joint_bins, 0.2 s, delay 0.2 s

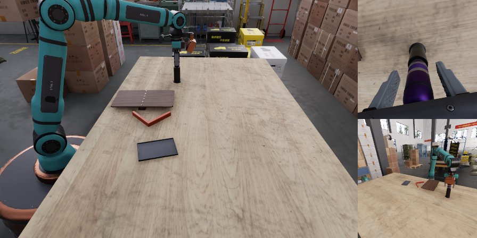R joints -23 16 88 0 76 31, 749 300 130, 0 1 -100, 13 99 1, 62. Base. Camera 601 -898 572, 10 81 -58, 99 -14 -1

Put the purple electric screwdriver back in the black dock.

128 127 117 128 140 128 145 128 128 128
